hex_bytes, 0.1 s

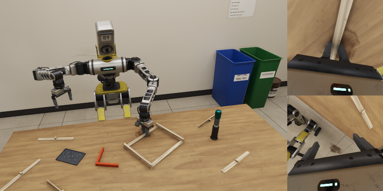R -579 740 1224, 0 100 0, -52 1 -85, 110. L -21 918 1082, 0 100 0, -68 0 73, 23. Base. Camera 931, -2 50 87, 100 4 0

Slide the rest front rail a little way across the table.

8008008008008008000008007FB7FE800800800DFF800800800
